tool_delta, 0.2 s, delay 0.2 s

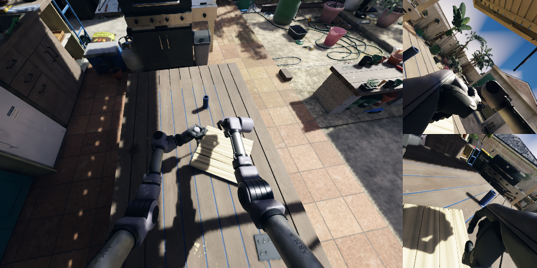R 133 760 457, -1 100 0, -49 0 87, 6, tips 15 32 108, 22 61 110, 5 44 74, -11 40 66, -27 38 59. L 35 609 345, 93 -11 -35, -35 8 -94, 0, tips 36 -60 104, 21 -35 71, 5 -34 70, -10 -31 65, -26 -32 58. Base. Head 0 60. Camera 1590, 0 87 50, 100 0 0

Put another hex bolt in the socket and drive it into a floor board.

R500500500500500500499t500500500i500500500m500500500r500500500l500500500 L493501499500499500500t499497498i501491485m501491487r499487491l499491490 B500500500
